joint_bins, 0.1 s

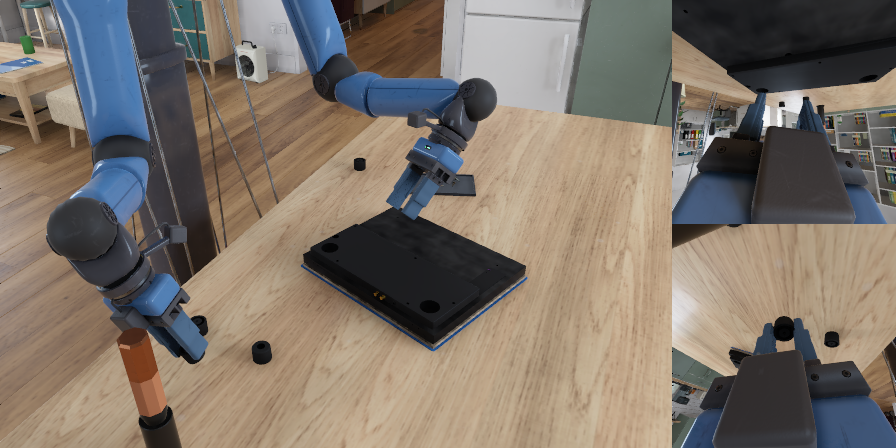R joints 44 1 105 24 -106 43, 394 -399 80, 26 29 -92, -95 -12 -30, 28. L joints -5 18 82 43 -110 70, 486 39 117, -26 -63 -73, 83 -53 16, 50. Torso joints 691. Base. Camera 925 -759 638, -51 69 -52, 82 58 -4

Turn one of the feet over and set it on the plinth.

125 125 129 145 132 140 0 124 133 115 148 131 133 135 128 128 128 128
